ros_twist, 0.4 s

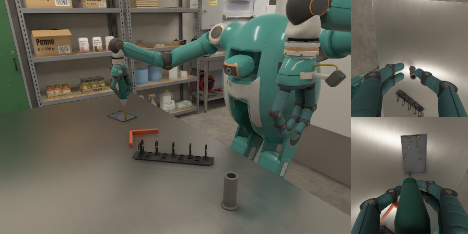R 468 -476 911, -3 2 -100, -96 -27 2, 26, tips 0 -22 144, 12 21 146, -12 21 146. L 425 433 1041, 0 0 -100, 100 0 0, 22, tips 0 20 145, 12 -19 147, -12 -18 146. Base. Camera 883 732 1259, -48 -80 -36, -85 52 -2

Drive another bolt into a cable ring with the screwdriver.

right_twist: {linear: {x: -0.009, y: 0.016, z: 0.003}, angular: {x: -0.01, y: 0.00, z: 0.18}}
right_gripper: {position: 0.011}
right_thumb: {thumb_x: 0.000, thumb_y: 0.000, thumb_z: 0.000}
right_index: {index_x: 0.000, index_y: 0.000, index_z: 0.000}
right_middle: {middle_x: 0.000, middle_y: 0.000, middle_z: 0.000}
left_twist: {linear: {x: 0.000, y: 0.000, z: 0.000}, angular: {x: 0.00, y: 0.00, z: 0.00}}
left_gripper: {position: 0.022}
left_thumb: {thumb_x: 0.000, thumb_y: 0.000, thumb_z: 0.000}
left_index: {index_x: 0.000, index_y: 0.000, index_z: 0.000}
left_middle: {middle_x: 0.000, middle_y: 0.000, middle_z: 0.000}
cmd_vel: {linear: {x: 0.000, y: 0.000}, angular: {z: 0.000}}
